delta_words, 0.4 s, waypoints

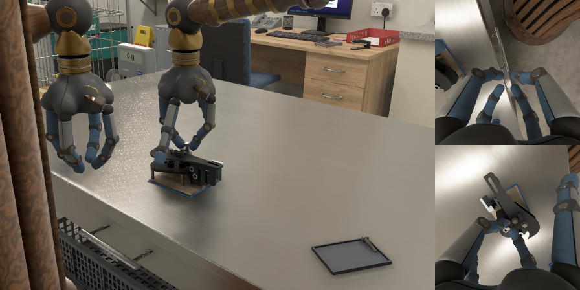R -65 393 989, 0 100 0, -93 0 37, 10, tips 0 -14 179, 134 0 167, 0 16 179, -132 0 168. L -264 380 858, 0 100 0, -18 0 -98, 29, tips 0 24 179, 24 0 179, 0 -24 179, -23 1 179. Base. Camera 488, 0 37 93, 100 -1 0

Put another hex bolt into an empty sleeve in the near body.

R right 1 up 2 near 1 tipaway 1 tipleft 1 close 10t500504498i504500496m500494497r500500500 L right 0 close 1t500500500i500500500m500500500r500500500 B500500500
